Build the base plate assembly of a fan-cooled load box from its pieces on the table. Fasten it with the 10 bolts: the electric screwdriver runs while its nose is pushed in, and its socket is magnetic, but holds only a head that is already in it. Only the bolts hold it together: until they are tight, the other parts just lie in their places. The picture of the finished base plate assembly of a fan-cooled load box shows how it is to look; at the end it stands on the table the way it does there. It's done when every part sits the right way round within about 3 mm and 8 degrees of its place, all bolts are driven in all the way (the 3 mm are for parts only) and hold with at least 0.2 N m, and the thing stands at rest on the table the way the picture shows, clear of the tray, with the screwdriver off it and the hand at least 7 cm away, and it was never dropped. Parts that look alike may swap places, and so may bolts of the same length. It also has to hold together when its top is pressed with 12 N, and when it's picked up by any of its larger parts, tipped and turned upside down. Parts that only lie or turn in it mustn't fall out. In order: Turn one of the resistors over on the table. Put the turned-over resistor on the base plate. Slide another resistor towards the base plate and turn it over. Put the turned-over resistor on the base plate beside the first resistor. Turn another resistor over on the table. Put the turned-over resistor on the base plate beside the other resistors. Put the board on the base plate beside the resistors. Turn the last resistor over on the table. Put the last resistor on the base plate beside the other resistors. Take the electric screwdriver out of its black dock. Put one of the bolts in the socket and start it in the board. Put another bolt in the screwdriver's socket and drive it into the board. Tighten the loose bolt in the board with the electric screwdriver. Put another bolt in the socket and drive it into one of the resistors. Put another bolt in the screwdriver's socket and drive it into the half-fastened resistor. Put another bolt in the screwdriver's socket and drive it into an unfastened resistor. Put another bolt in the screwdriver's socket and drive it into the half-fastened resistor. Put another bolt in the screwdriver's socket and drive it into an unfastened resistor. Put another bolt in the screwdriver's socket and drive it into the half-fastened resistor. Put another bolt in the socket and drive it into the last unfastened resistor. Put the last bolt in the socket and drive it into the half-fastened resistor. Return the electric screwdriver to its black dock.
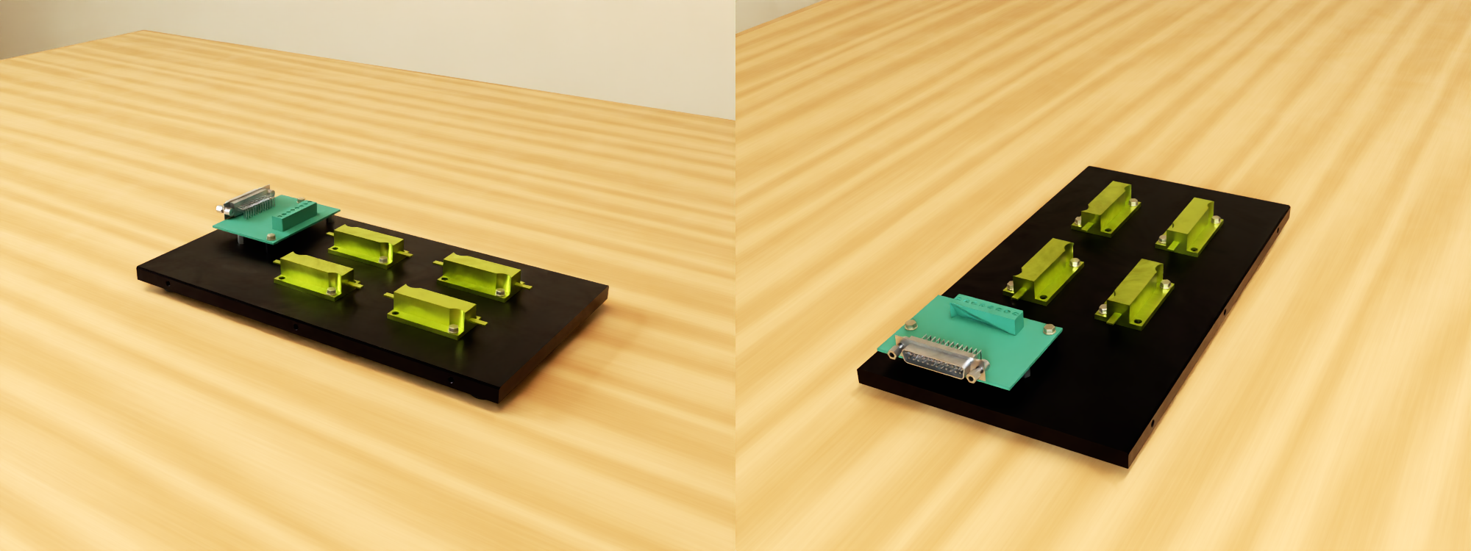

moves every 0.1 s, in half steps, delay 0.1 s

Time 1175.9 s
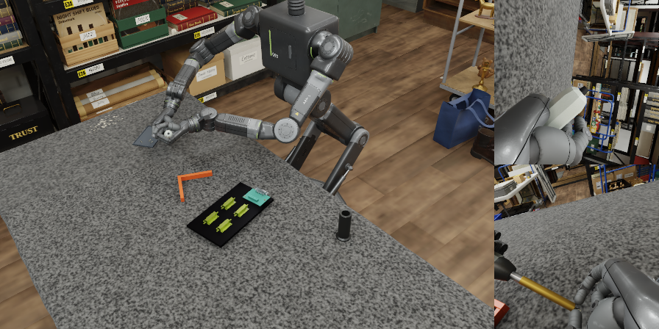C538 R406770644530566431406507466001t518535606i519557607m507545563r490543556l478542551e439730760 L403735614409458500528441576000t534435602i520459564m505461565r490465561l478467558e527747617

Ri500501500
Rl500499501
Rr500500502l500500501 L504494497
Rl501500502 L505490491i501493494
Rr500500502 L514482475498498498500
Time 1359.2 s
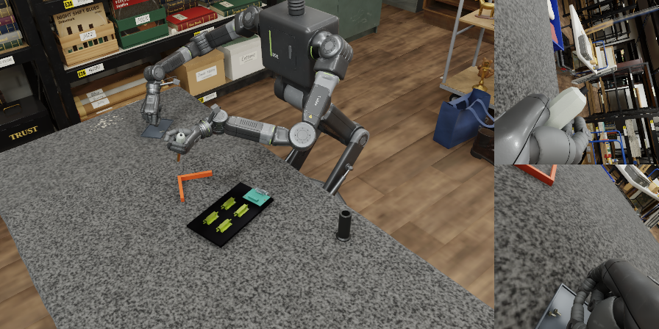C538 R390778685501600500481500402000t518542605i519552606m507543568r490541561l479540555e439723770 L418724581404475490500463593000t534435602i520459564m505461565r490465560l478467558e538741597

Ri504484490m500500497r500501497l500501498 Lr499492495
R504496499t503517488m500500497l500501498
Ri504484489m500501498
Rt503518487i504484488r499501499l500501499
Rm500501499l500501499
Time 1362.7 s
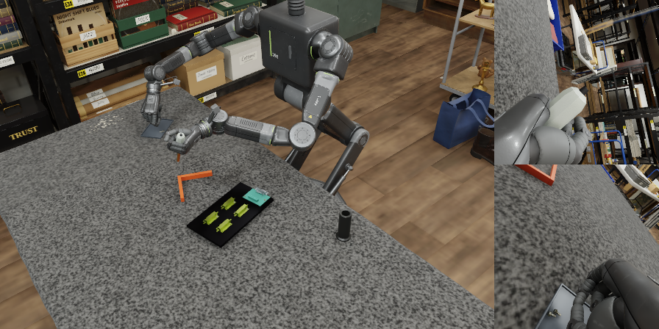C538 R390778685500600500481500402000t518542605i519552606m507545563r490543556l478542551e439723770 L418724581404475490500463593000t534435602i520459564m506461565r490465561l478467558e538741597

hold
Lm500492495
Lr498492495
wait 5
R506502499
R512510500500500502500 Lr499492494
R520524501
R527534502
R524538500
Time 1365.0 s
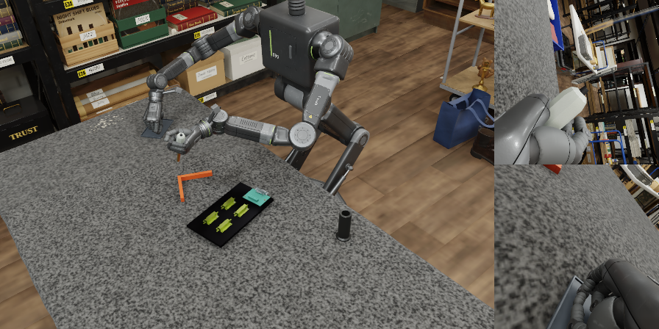C538 R390788685500600500481500402000t518542605i519552606m507545563r490543556l478542551e440727768 L418724581404475490500463593000t534435602i521459564m506461565r491465561l478467558e538741597

R496496503
R494484501499500496500 Lm499492495
R490468502499500492500t503519487 Li500494493
R478460504495500483500t502516489i503487490m500500502r500500501l500500501 Lr498492494
R469464507494500475500t501508495i501493496m500500504r500499504l501498503
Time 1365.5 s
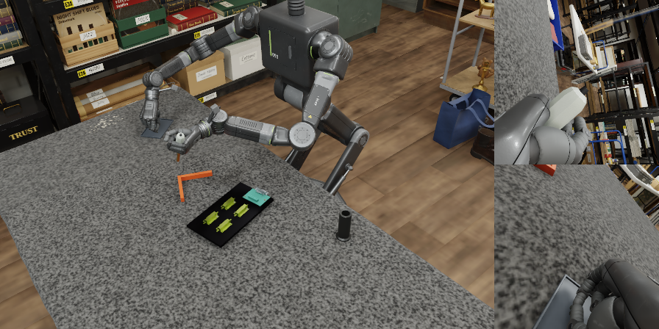C538 R387784685504600500481500402000t518542606i519551607m507545563r490543556l478542551e439727766 L418724581404475490500463593000t534435602i521459564m505461565r491465561l478467558e538741597

R469474507494500475500t500496500i499505500m500500507r500498508l501498505
R477482506497500480500t500493501i499508501m499499509r500499505l501498507
R488488504498500488500t500493501
Rm500499504r500500502
Rm500500502l500500502
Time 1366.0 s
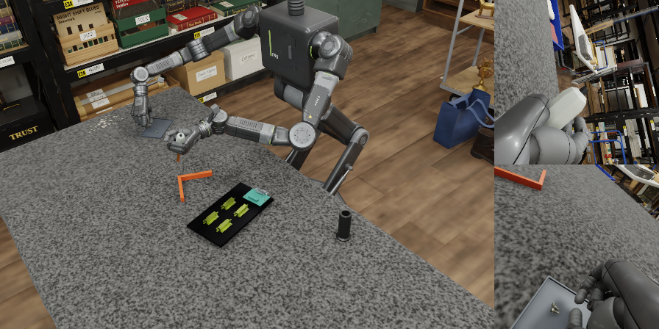C538 R382780686521598496481500402001t518536607i518559608m506544573r490541562l479539558e435725758 L418724581404475490500463593000t534435602i520459564m505461565r490465560l478467558e538741597

Rr500500502
Rr500500502
hold
Rr500499501
hold
hold
Lm500492495
Lr499492495
hold
hold
hold
Ll500494491
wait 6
Lr500492494
hold
hold
hold
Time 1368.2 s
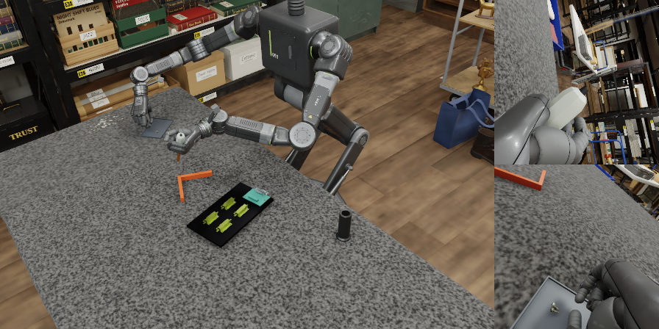C538 R382780687521598496481500402002t518534607i518560608m506544574r490540566l479539560e435725758 L418724581404475490500463593000t534435602i520459564m505461565r491465560l478467558e538741597

Lr499492494
hold
hold
Lr498492494l501493492
hold
hold
hold
hold
Lr499492495l500494492
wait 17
Ll500493493
hold
hold
hold
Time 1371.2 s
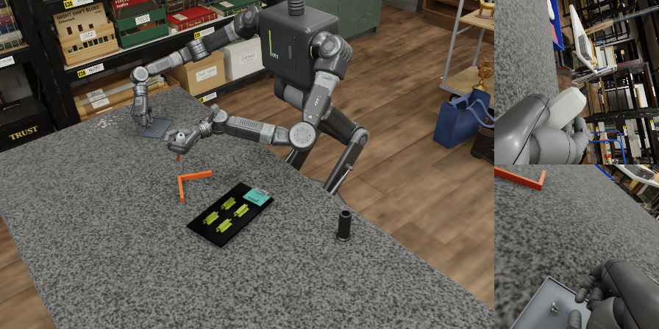C538 R382780687521598496481500402002t518534607i518560608m506544574r490540566l479539560e435725758 L418724581404475490500463593000t534435602i520459564m505461565r490465561l478467558e538741597

R502496500500500502500i500499500 Ll500494492
R500496500501496508500t500503498i500497498m500500499l500500499
R498494500502492514500t501507496i501493496m500500497r500500497l500500497
R498492498502488522500t501514493i502488493 Lr500492494
R497492496502486526500t501512493i502489494m500500497r500500497l501500497
R497494496504488524500t502513493i503488494m500500497r500500497l501501497
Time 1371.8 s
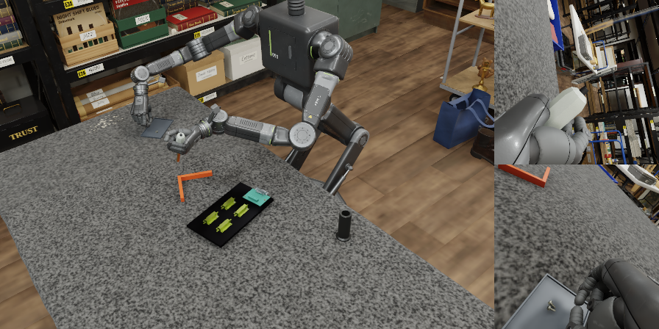C538 R381779687512599498486499401000t518541603i519553604m506544571r490540564l479539558e435725759 L418724581404475490500463593000t534435602i520459564m505461565r490465561l478467558e538741597

R500494498503492516500t502514492i503487493m500500497r500500497
R502496500501496508500t502515491i503486492m500500497r500500497l500500498
Rt502517489i503485490m500500497r500501497l500500498 Lr499493494l500494491
Ri503485490m500500497l500500498
Rt503517488i504484489m500500497r500501498l500501498 Lr498493494
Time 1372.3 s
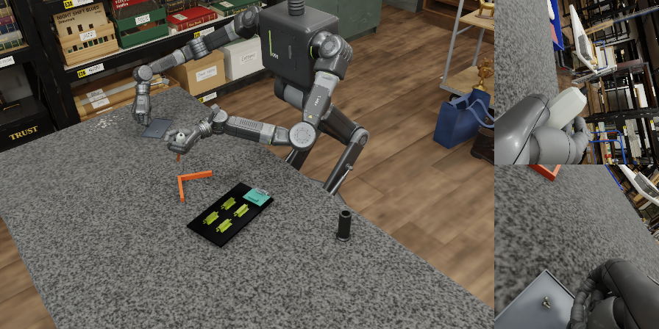C538 R379779686500600500492500400000t518542605i519552606m506544567r490540559l479540554e436725761 L418724581404475490500463593000t534435602i520459564m505461565r491465561l478467558e538741597

Rt503517488m500500497r500501498l500501498
Rt503518488m500501498
Rr500501499l500501499
Ri504484489m500501499r500501499
Rt503518487i504483488
Rr499501499
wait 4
R502496500
hold
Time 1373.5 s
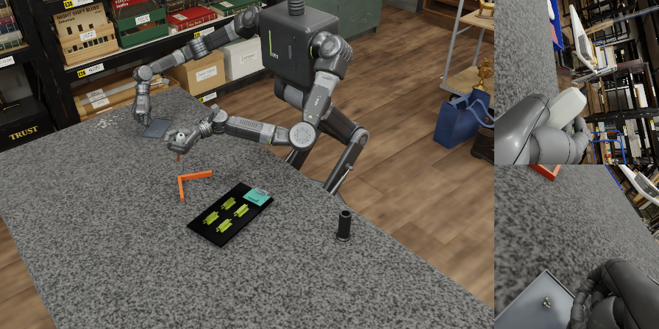C538 R379779686500600500492500400000t518542606i519552607m506545563r490543556l478542551e436725761 L418724581404475490500463593000t534435602i520459564m505461565r490465560l478467558e538741597

Lr500492495
hold
hold
hold
hold
Lr499492494
hold
hold
hold
Lr498492494
hold
Ll501493492
hold
hold
Lr499492495
Ll500494492
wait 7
Lr499492494
hold
hold
hold
hold
hold
Li500493494
hold
hold
Ll500494492
hold
hold
hold
hold
R502488502500502500500
R505480503500506502500 Li501494493
R505482505501514504500
R507490505501524506500t503517488i504484489m500500499r500501499l500501499
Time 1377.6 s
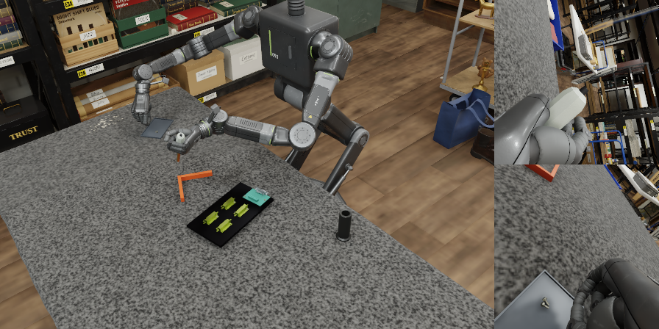C538 R379777687500600500491500400000t518542606i519552607m506545563r490543556l478542551e436724762 L418724581404475490500463593000t534435602i520459564m505461565r490465561l478467558e538741597

R509496505501532508500i503485490
R511498502503536508500i504484489
R511498502503538508500t502513491i503489492m500500502r500499502l500499501
R509498503503538508500t501504497i501497498m500499508r500498506l501499504
R509496505503538508500t500496500i500505501m500499510r500497510l501497508e507494517
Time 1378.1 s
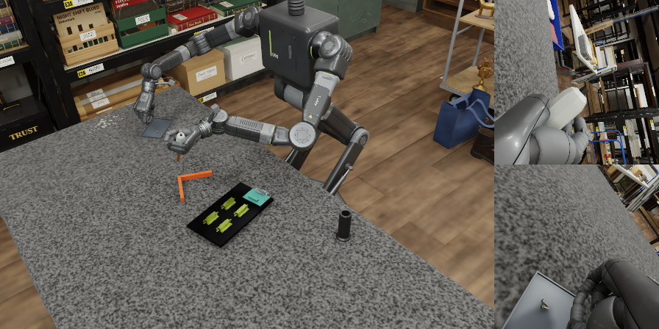C538 R381776688494600503464501407000t518542606i519552607m506545562r490543555l478542550e438723770 L418724581404475490500463593000t534435602i521459564m505461565r490465561l478467558e538741597

R509498505503538508500i499504501m500499506l501498505
R509496503505538507500t500494501i499506501m500500506
R509500503505538507500t500496501i499503501m500500502r500500502l500500502
R509500503505538507500t500497500i500503500m500500502
R509500503505538507500m500500501
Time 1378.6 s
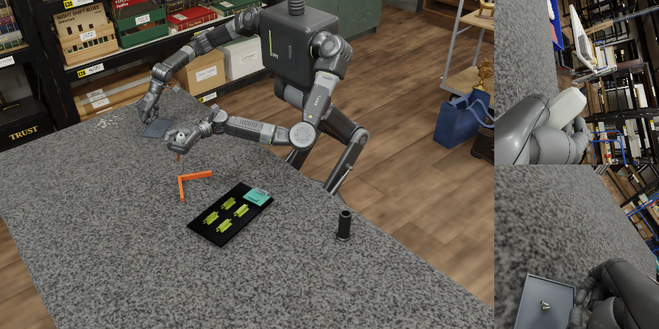C538 R382776689490599509436500423000t518537606i519558608m507544573r490540565l479540557e440723772 L418724581404475490500463593000t534435602i521459564m505461565r490465561l478467558e538741597

R509500503505536507500t500499500i500501500l500500501 Lr500492495
R507498503505532505500 Ll500493492
R506498501505522503500
R504498501504514501500
Lr499492494
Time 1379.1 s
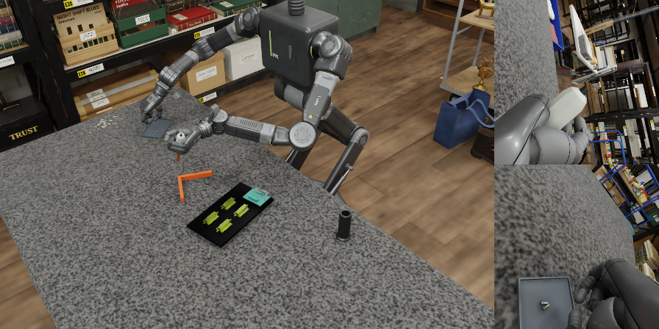C538 R383777690489598516417499445001t518535606i519559608m507544574r490540566l478540559e441728768 L418724581404475490500463593000t534435602i521459564m505461565r491465561l478467558e538741597

Li500493493
hold
R502496500500500502500 Lr498492494
hold
hold
hold
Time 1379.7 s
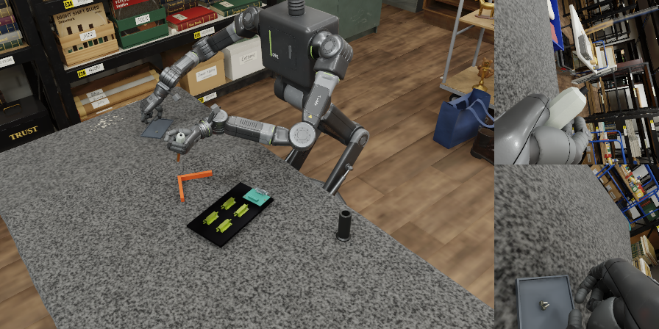C538 R383777690488598518415499447001t518535606i519559608m507544574r490540566l478540559e441729767 L418724581404475490500463593000t534435602i520459564m505461565r490465561l478467558e538741597

hold
hold
hold
hold
hold
hold
hold
Lm500492494
hold
hold
hold
Lm500492495
hold
hold
Lr499492495
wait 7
Ll501494491
Lr500492494
hold
hold
hold
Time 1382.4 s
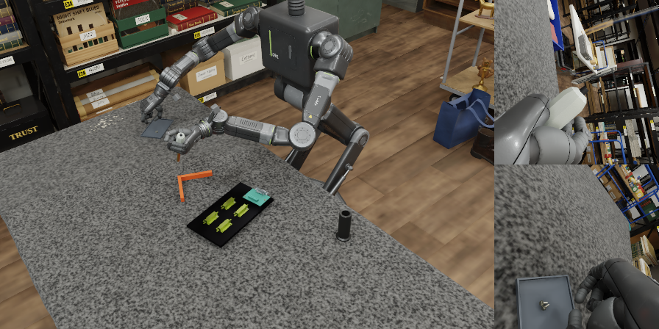C538 R383777690488598518415499447001t518535606i519559608m507544574r490540566l478540559e441729767 L418724581404475490500463593000t534435602i520459564m506461565r491465560l478467558e538741597

hold
Lm499491495r498492494l500493492
hold
hold
hold
hold
hold
Lr499492495
hold
Ll500494492
Li501494493
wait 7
Lr499492494
hold
Lm500492495
hold
hold
hold
Li500493494
R504498499
R504498499498504498500
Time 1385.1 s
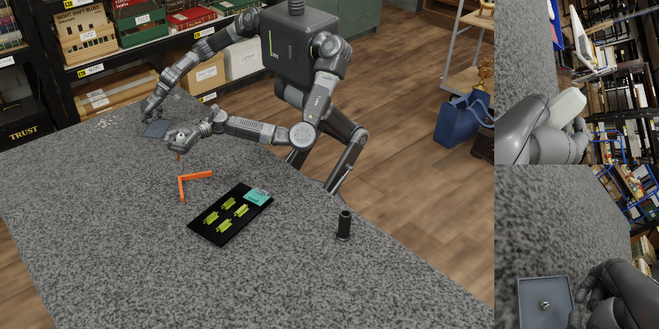C538 R383777690488598518415499447001t518535606i519559608m507544574r490540566l478540559e441729767 L418724581404475490500463593000t534435602i521459564m505461565r490465561l478467558e538741597

R506500497493510497500t500502500i500498500
R509500494487518494500t500503499i500497499
R513502492483524493500t500507496i501493496m500500497r500500497l501500498
R514502489480526491500t501513493i502488493
R512504490482526491500t502513493i503488493m500500497r500500497l501500497
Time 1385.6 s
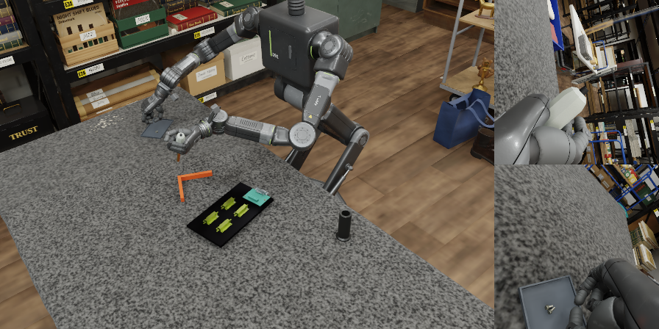C538 R385778688495599509409499459000t518539604i519554606m507544572r490540565l479540558e442731767 L418724581404475490500463593000t534435602i520459564m505461565r490465561l478467558e538741597

R509502492485520494500t502513492i502489493m500500497r500500497l501500498
R506502497491514495500t503515491i503487492m500500497r500500497l500500498
R504498497t502516490i503486491m500500497r500500497l500500498 Li500494493
Rt503516490i503485491m500500497r500500497l500500498
R502496500t503517489m500500497r500501497l500501498
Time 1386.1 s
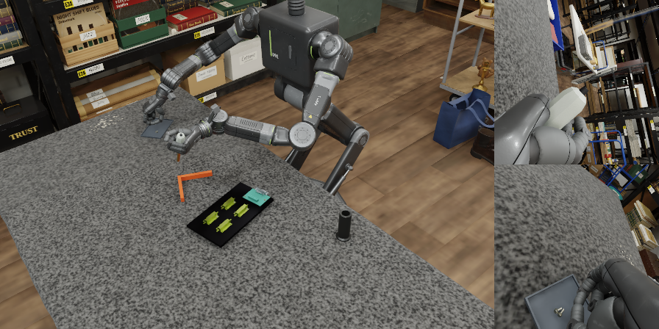C538 R387779687500600500404500471000t518542604i519552606m507544568r490540560l479540555e444734766 L418724581404475490500463593000t534435602i520459564m505461565r490465561l478467558e538741597

Ri504484490m500500497r500501497l500501498
Rt503518488m500500497l500501498
Ri504484489m500501498r500501498l500501498
Rt503519487i504484488m500501498
Ri504483488r500501499l500501499
Rr500502499
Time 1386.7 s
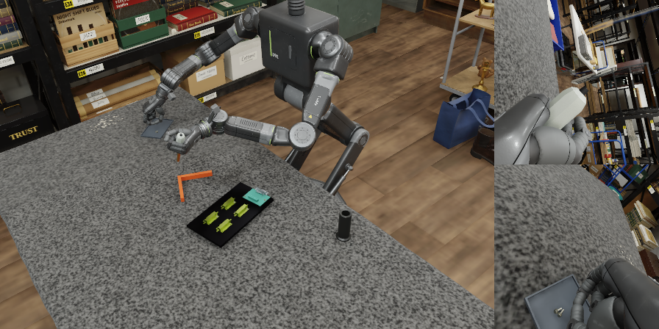C538 R386779687500600501404500471000t518542606i519552607m507545563r490541556l478542551e444734766 L418724581404475490500463593000t534435602i520459564m505461565r490465561l478467558e538741597

hold
Rt503519486
hold
hold
hold
hold
hold
Li501494493
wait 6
Lr499492495
hold
hold
hold
hold
Li500493494
hold
hold
hold
hold
hold
Lr499492494l500493493
hold
hold
Li500494493
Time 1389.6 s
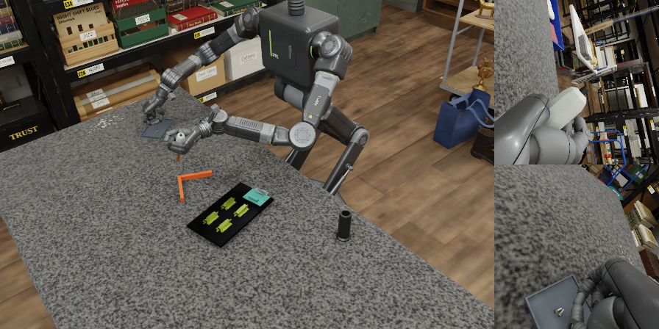C538 R386779687500600501404500471000t518542606i519552607m507545563r490543556l478542551e444734766 L418724581404475490500463593000t534435602i520459565m505461565r490465561l478467558e538741597

Ll500494492
Lm500492495
hold
hold
hold
Ll500494491
Li501494493
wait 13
Li500494493
hold
hold
R502494500
R503488504498504500500
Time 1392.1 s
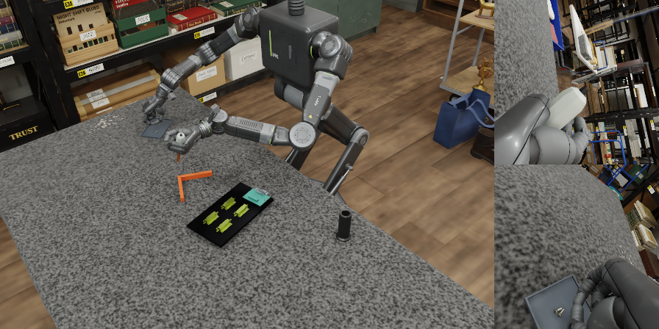C538 R386779687500600501404500471000t518542606i519552607m507545563r490543556l478542551e444734766 L418724581404475490500463593000t534435602i520459564m506461565r491465561l478467558e538741597

R504480512498508502500
R503482530500518502500 Ll501493491
R504488548500528500500e504488524 Lm500492494
R504496560500536500500
R506498562500540500500
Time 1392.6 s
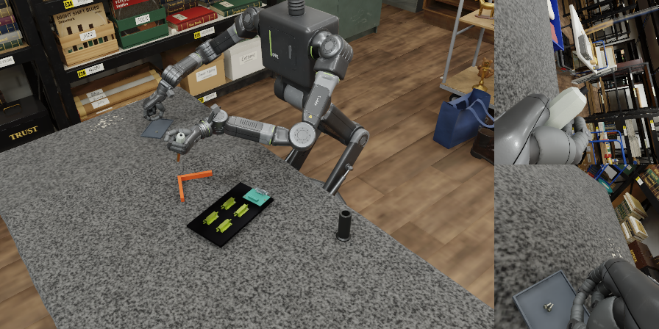C538 R387776692499600500402499483000t518542606i519552607m507545563r490543556l478542551e445732769 L418724581404475490500463593000t534435602i520459564m506461565r491465561l478467558e538741597

R508500561502542500500
R506498560502540500500 Lm499492495l500494492
R506500560500540500500
R504500562500540500500
R506504562502538500500 Lr498492494
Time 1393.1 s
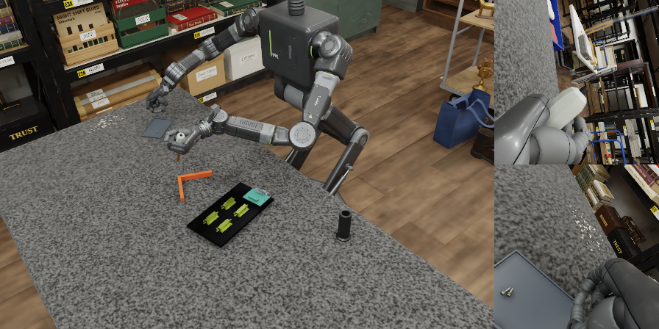C538 R387776708499600500402499518000t518542606i519552607m507545563r490543556l478542551e448732775 L418724581404475490500463593000t534435602i520459564m505461565r491465560l478467558e538741597

R507506556502534500500
R505504542502524500500
R502500526500516500500
R502498512 Li500493494
hold
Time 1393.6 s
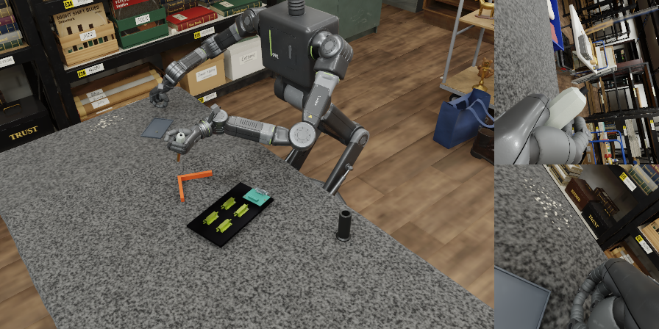C538 R388778720500600500409499542000t518542606i519552607m507545563r490543556l478542551e451731778 L418724581404475490500463593000t534435602i520459564m505461565r490465560l478467558e538741597

R504498499
Lm500491496
Lr499492495
hold
hold
